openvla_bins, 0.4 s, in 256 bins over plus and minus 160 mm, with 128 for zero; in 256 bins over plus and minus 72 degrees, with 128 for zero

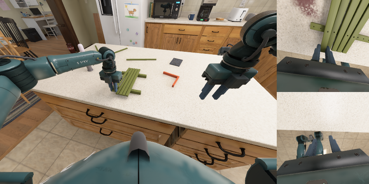R 266 14 345, 0 71 71, 100 0 0, 40. L -150 -16 565, -1 75 66, 97 18 -18, 17. Base. Head 0 45. Camera 442, 0 -71 -71

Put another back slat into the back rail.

128 128 128 128 128 128 92 128 130 131 128 128 128 1 128 128 128 128 128
